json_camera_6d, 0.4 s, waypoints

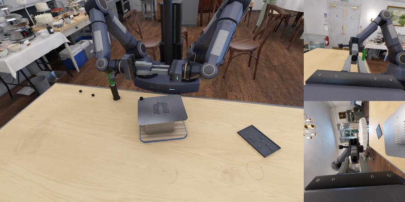R -10 -144 702, 96 11 -25, 8 74 66, 30. L 14 -141 696, -96 -11 25, 26 -66 71, 18. Camera 657, -8 -75 -66
{"right": {"position": [-0.010, -0.144, 0.702], "rotation": [-0.258, 0.660, -0.706, 0.084, 0.743, 0.664], "gripper": 0.030}, "left": {"position": [0.014, -0.141, 0.696], "rotation": [-0.087, -0.743, -0.663, 0.256, -0.660, 0.706], "gripper": 0.018}}

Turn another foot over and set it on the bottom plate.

{"right": {"position": [-0.011, -0.144, 0.702], "rotation": [-0.258, 0.659, -0.706, 0.084, 0.743, 0.664], "gripper": 0.012}, "left": {"position": [0.014, -0.140, 0.696], "rotation": [-0.087, -0.743, -0.663, 0.256, -0.660, 0.706], "gripper": 0.032}}
